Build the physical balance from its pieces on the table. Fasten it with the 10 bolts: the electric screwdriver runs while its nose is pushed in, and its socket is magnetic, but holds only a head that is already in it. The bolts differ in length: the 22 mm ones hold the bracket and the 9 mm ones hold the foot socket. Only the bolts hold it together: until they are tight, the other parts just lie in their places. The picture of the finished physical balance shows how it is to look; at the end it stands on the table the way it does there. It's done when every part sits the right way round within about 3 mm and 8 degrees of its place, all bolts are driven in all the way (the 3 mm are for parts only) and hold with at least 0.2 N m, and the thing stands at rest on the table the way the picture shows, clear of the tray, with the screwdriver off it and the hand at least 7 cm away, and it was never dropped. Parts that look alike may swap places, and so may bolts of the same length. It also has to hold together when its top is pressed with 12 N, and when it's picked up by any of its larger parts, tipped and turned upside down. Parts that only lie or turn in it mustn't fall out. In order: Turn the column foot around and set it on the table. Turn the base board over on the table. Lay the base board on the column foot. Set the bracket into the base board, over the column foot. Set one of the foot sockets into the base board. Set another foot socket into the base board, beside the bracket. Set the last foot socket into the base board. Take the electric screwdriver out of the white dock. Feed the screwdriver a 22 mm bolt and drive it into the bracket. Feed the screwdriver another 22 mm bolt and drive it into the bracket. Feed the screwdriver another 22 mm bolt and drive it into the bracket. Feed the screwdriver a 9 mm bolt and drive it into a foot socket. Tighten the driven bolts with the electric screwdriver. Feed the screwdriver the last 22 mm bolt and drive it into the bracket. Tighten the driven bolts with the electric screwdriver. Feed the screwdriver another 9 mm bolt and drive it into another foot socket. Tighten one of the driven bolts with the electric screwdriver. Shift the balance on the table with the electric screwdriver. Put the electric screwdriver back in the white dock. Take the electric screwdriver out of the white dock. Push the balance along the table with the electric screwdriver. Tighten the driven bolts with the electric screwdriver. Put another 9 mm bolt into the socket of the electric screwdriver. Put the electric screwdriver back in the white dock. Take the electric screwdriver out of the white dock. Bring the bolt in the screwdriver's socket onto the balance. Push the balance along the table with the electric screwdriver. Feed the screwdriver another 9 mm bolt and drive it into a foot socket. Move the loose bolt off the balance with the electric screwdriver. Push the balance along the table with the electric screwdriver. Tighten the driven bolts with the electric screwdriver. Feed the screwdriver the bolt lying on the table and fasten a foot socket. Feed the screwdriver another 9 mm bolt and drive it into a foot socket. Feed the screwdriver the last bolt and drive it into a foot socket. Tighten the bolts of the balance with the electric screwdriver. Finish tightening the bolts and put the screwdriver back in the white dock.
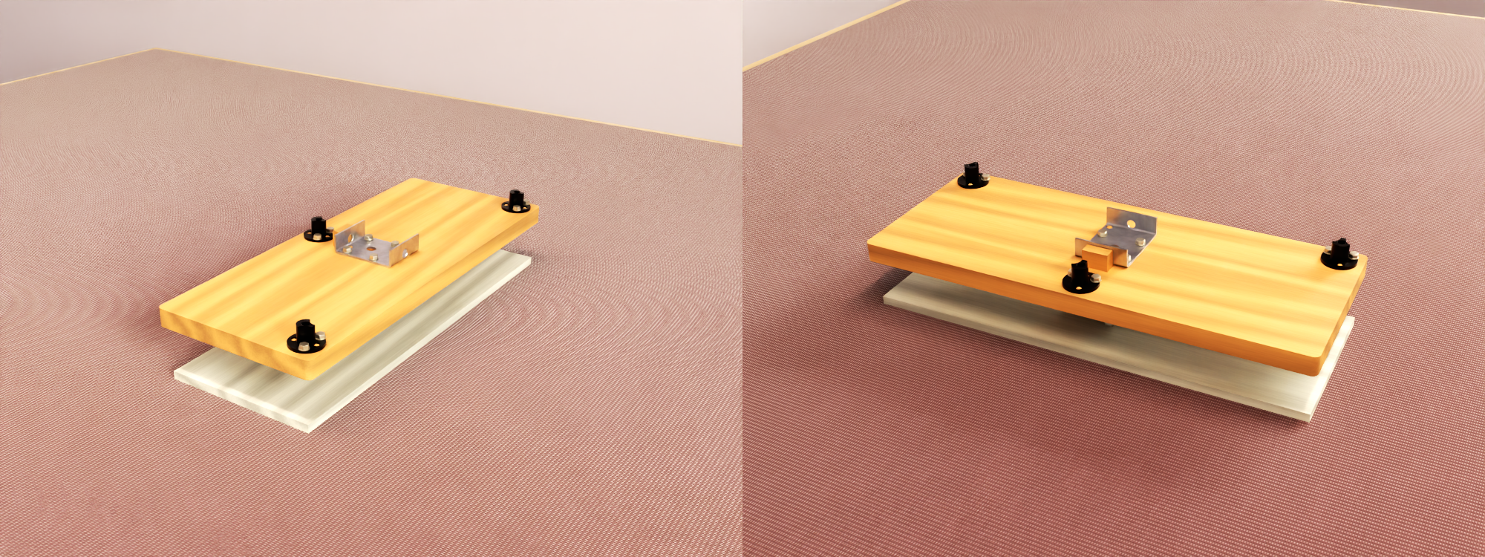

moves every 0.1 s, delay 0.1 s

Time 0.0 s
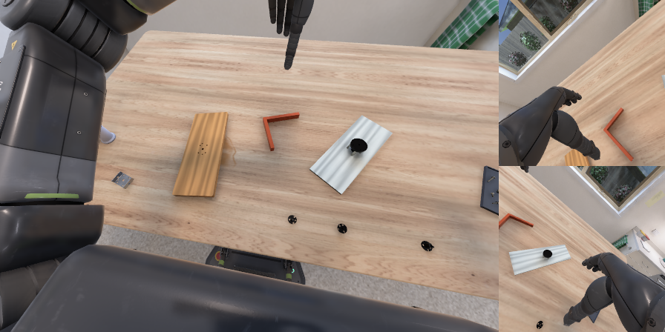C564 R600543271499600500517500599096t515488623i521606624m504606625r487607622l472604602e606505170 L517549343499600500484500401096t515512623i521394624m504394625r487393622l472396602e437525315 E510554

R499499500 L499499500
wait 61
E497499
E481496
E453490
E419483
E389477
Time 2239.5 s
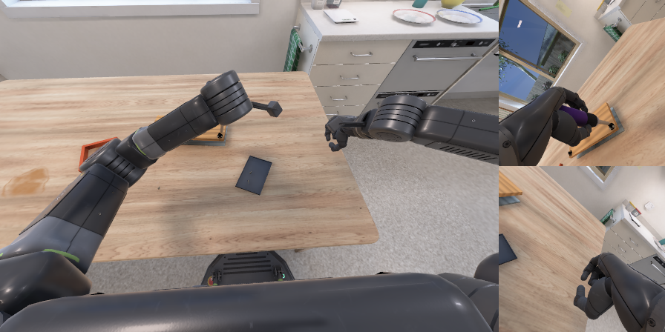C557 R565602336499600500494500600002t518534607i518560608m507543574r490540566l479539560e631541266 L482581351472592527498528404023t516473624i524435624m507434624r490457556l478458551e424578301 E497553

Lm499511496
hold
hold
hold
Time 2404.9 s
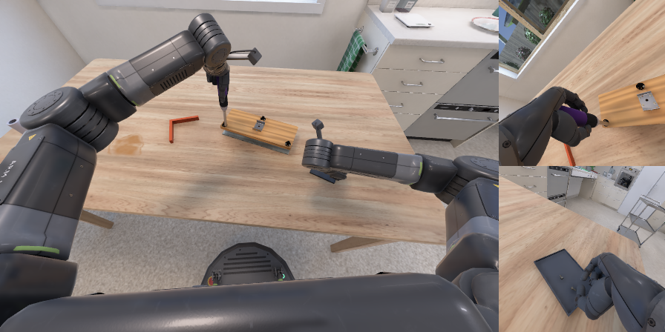C558 R573632333503595531600498496001t518535606i518559608m507543574r490540566l479539560e614575288 L479589382489599498500498400022t515473624i523435625m506435625r490457556l478458551e422554310 E497553

hold
L498507498
L498508498
L498509498
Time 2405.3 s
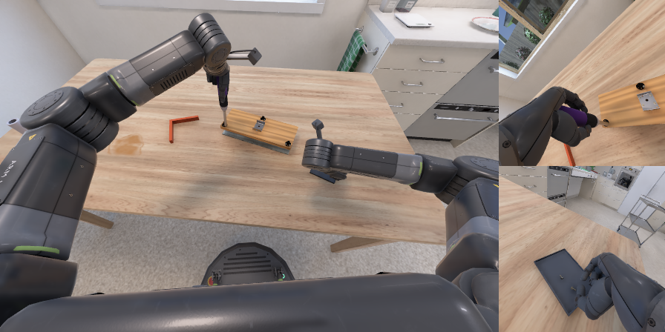C558 R573632333503595531600498496001t518535606i518559608m507543574r490540566l479539560e614575288 L479589381489599498500498400022t515473624i523435625m506435625r490457556l478458551e422554310 E497553

hold
L498510499
hold
L498510499
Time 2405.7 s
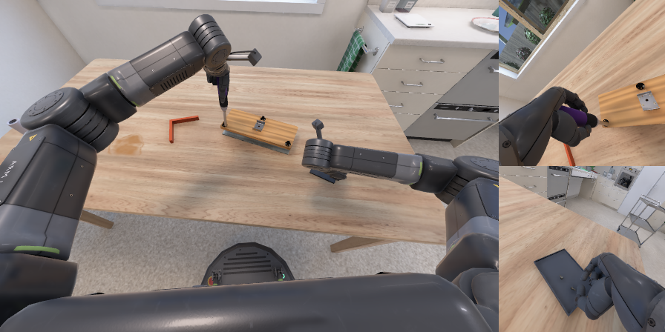C558 R573631333503595531600498496001t518535606i518559608m507543574r490540566l479539560e614575288 L479589382489599498500498400022t515473624i523435625m506435624r490457556l478458551e422554310 E497553

hold
L498511499
hold
hold
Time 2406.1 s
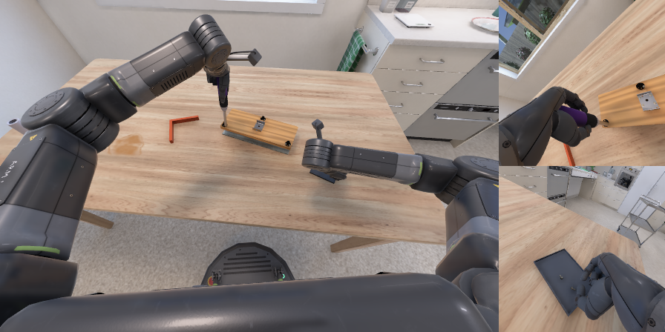C558 R573631333503595531600498496001t518535606i518559608m507543574r490540566l479539560e614575288 L479589382489599498500498400022t515473624i523435625m506435624r490457556l478458551e422554310 E497553

hold
hold
hold
hold
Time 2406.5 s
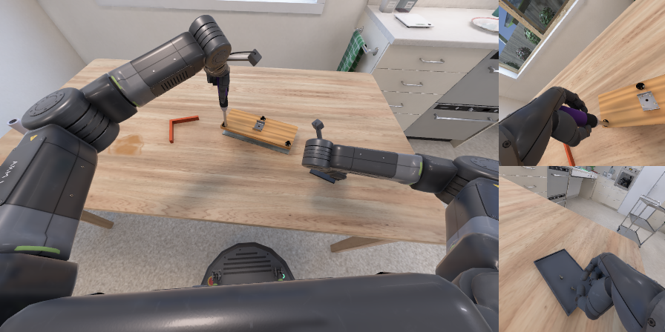C558 R573631333503595531600498496001t518535606i518559608m507543574r490540566l479539560e614575288 L479589382489599498500498400022t515473624i523436625m506435624r490457556l478458551e422554310 E497553

hold
L498511498
hold
hold
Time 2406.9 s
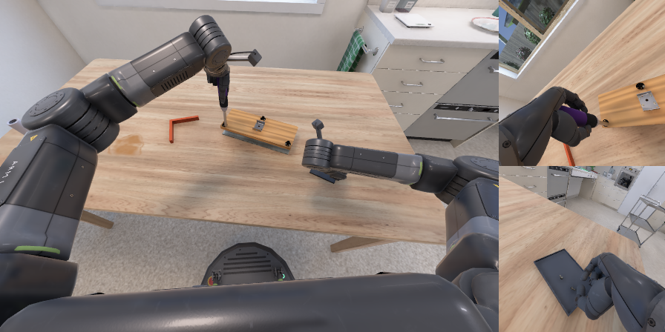C558 R573631333503595531600498496001t518535606i518559608m507543574r490540566l479539560e614575288 L479590382489599498500498400022t515473624i523435625m506435624r490457556l478458551e422554310 E497553

hold
hold
hold
L498511499t503471489
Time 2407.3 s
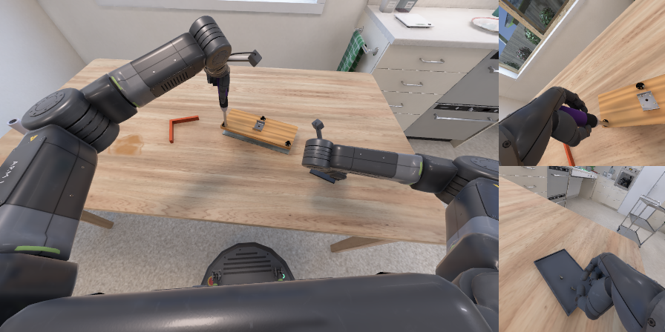C558 R573631333503595531600498496001t518535606i518559608m507543574r490540566l479539560e614575288 L479590382489599499500498400022t515473624i523435625m506435624r490457556l478458551e422555310 E497553

hold
hold
hold
hold
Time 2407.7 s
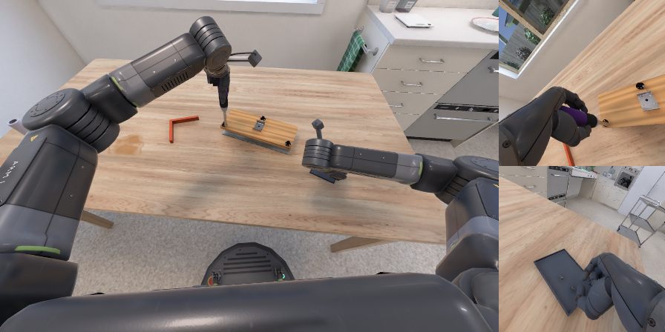C558 R573631333503595531600498496001t518535606i518559608m507543574r490540566l479539560e614575288 L479590382489599498500498400022t515473624i523436625m506435624r490457556l478458551e422555310 E497553

Li498513496
Lt491475490m500513494
Lt484480492i499516494m500518492
L496509497t481485495i499516495m500518493
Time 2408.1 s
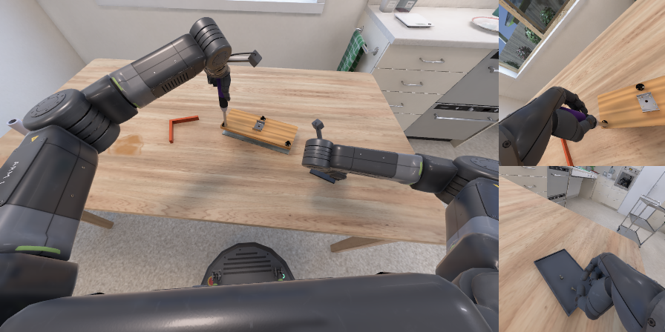C558 R573632333503595531600498496001t518535606i518559608m507543574r490540566l479539560e614575288 L479590382490600499501499400006t531458619i522439624m506437624r489458556l478458551e422555310 E497553

L496510497t480485494i499514495
Lt480483493i498512496
L496511497t479482492i498511496m498518492
Lt478482492i498510496
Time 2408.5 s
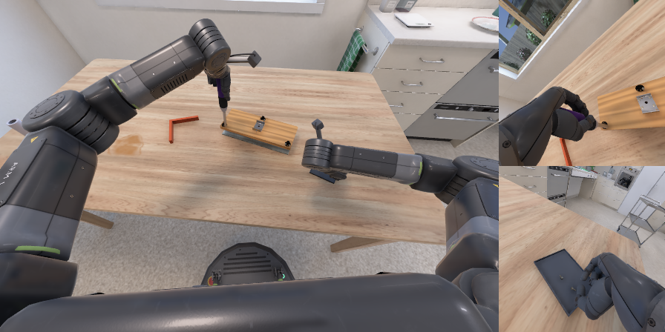C558 R573631333503595531600498496001t518535606i518559608m507543574r490540566l479539560e614575288 L479590382491600500500500400005t530460621i524442624m507437624r489457556l478458551e421555309 E497553

L495512497
Lm500518491
Lt491481491i497510496m500515493
hold
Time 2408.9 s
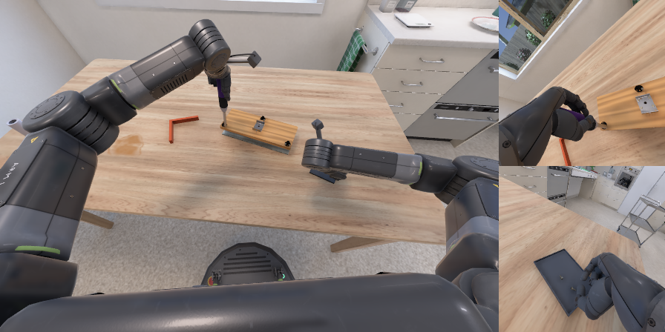C558 R573631333503595531600498496001t518535606i518559608m507543574r490540566l479539560e614575288 L480590382491600500499500400005t529460621i524442624m506437624r488457556l478458551e421556309 E497553

hold
Le507519500
L495510497t489484493i498510496m500514494
L495506497t489485494i498509496
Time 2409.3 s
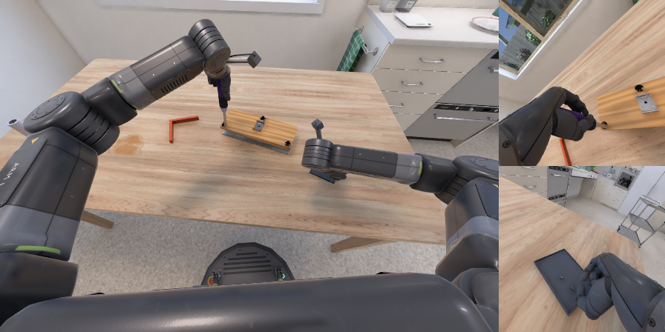C558 R573631333503595531600498496001t518535606i518559608m507543574r490540566l479539560e614575288 L480590382491600500499500400004t530459620i523442624m506437624r489458556l478458551e422559309 E497553

L495503498t489486495i499509497m500513495
L495500498t489487495m499513495
L495499497i499509497
L496500497t488487495i498508497
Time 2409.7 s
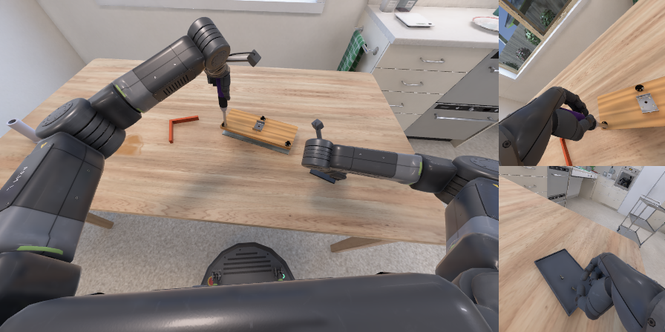C558 R573632333503595531600498496001t518535606i518559608m507543574r490540566l479539560e614575288 L479590382491600499499499400005t530459620i524441624m506437625r489457556l478458551e422559309 E497553

Lt488488496
Lm500512495
hold
Lt491489496
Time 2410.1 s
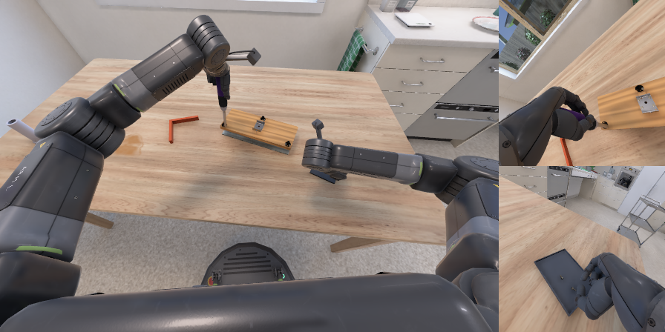C558 R573631333503595531600498496001t518535606i518559608m507543574r490540566l479539560e614575287 L479589381491600499499499400005t530460620i524441624m506437625r489457556l478458551e422559309 E497553

L496503497t495495498i499504499m500506498
Lt500501500i500499500m499500500r500500499
Lm500499500r500500499
L497503498t499502501i500499500m500499500r500500499
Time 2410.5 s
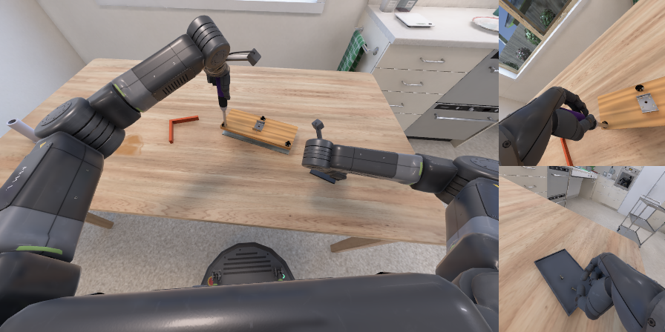C558 R573631333503595531600498496001t518535606i518559608m507543574r490540566l479539560e614575288 L479589381491600499499499400006t532460620i524440624m506436625r489457556l478458551e422559309 E497553

Lt498503501i500499500m500498500r500500499
Lt498504501i500497500m500497500r501500500
Lt492513503i500492500m500493500r501502503l500500502
Lt487517504i499491500m500496500r501502507l501502505
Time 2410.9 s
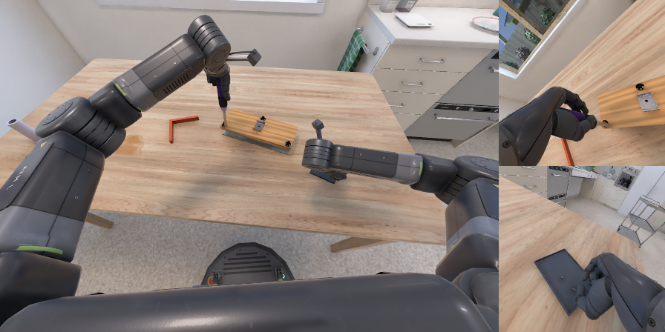C558 R573631333503595531600498496001t518535606i518559608m507543574r490540566l479539560e614575288 L479589381490599498500498400012t533462620i524437625m506433625r489457556l478458551e423559309 E497553

Lt484517503r501501507l501503506
Lt485512501i500498501r501501506l501501503
Lt485507500r501502508l500500502
Lt488502499r501501508l500500502
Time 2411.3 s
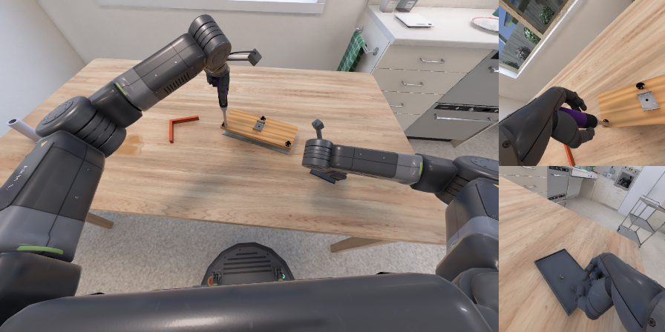C558 R573631333503595531600498496001t518535606i518559608m507543574r490540566l479539560e615575288 L479589381489599498500498400038t517482624i523429625m506429625r490459562l478460556e423558309 E497553

Lt493499500r501500507
Lt498497500
Lt502496500r500500503l501501501
Lt503496500
